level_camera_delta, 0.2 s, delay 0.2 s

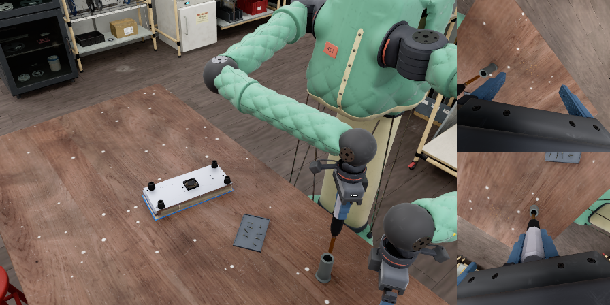R 296 760 716, 0 100 -1, 0 1 100, 29. L 335 770 486, 0 100 0, -29 0 -96, 110. Base. Camera 1061, 0 62 78, 100 0 0

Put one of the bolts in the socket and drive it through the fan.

R482488510501499499490 L499500502500501500501 B500500500
